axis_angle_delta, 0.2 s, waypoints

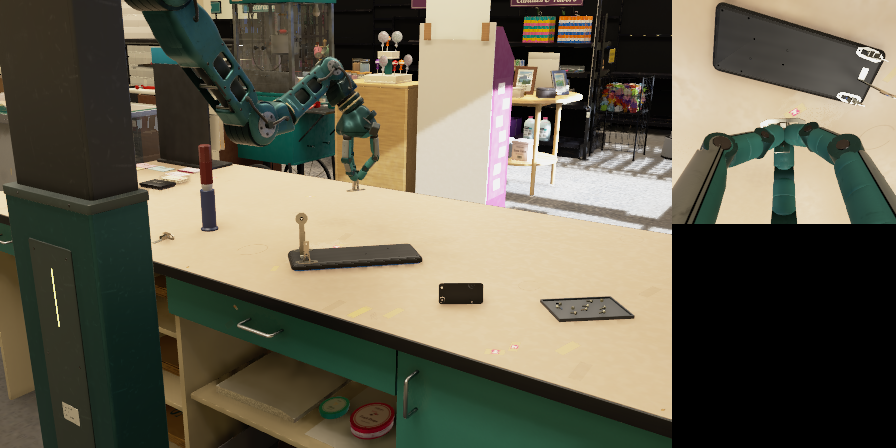R 579 -72 198, 0 1 -100, -50 87 1, 2, tips 0 -9 152, 8 4 152, -9 5 153. Base. Camera -728 -957 543, 78 56 -28, 58 -81 -1

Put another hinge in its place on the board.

position: 6.1 -8.4 3.9; rotation: -0.02 0.00 -1.00 14.2; gripper: 0.0; thumb: 0.0 0.2 0.0; index: -0.2 -0.1 -0.1; middle: 0.3 -0.2 -0.1
base: 0.0 0.0 0.0
